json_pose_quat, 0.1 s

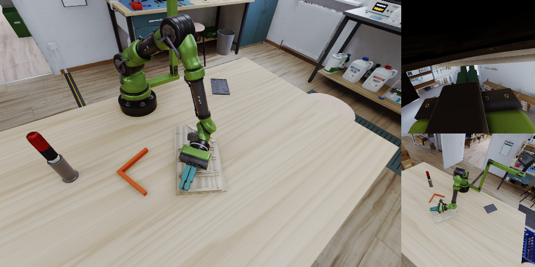R 492 -58 50, 55 -78 -30, 82 58 0, 6. Camera 703 -203 584, -50 44 -74, 59 80 8
{"arm": {"position": [0.492, -0.058, 0.050], "rotation": [0.525, 0.372, 0.716, -0.269], "gripper": 0.006}}

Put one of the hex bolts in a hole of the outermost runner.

{"arm": {"position": [0.489, -0.060, 0.042], "rotation": [0.524, 0.372, 0.717, -0.270], "gripper": 0.000}}
